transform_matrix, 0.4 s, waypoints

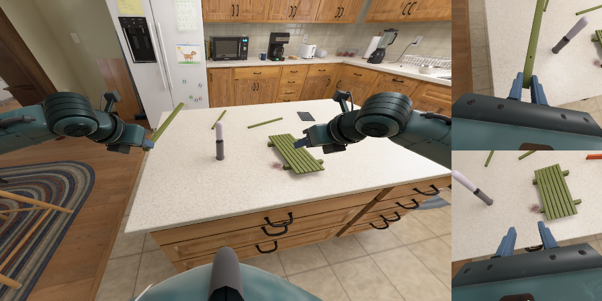R 491 -248 261, 64 11 -76, 17 -98 0, 45. L 491 247 260, 63 -11 -77, -17 -99 0, 17. Base. Head 0 39. Camera 115 0 538, 78 0 -63, 0 -100 0
right matrix: 0.752 0.174 0.636 0.491 0.133 -0.985 0.112 -0.248 0.646 0.000 -0.763 0.261; gripper: 0.045
left matrix: 0.759 -0.167 0.629 0.491 -0.129 -0.986 -0.106 0.247 0.638 -0.001 -0.770 0.260; gripper: 0.017
base: 0.000 0.000 0.000
head: 0.001 0.679

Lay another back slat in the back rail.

right matrix: 0.751 0.175 0.637 0.491 0.133 -0.985 0.113 -0.248 0.647 0.000 -0.763 0.262
left matrix: 0.756 -0.166 0.633 0.490 -0.129 -0.986 -0.104 0.247 0.641 -0.003 -0.767 0.260; gripper: 0.009
base: 0.007 -0.057 0.020
head: 0.012 0.679
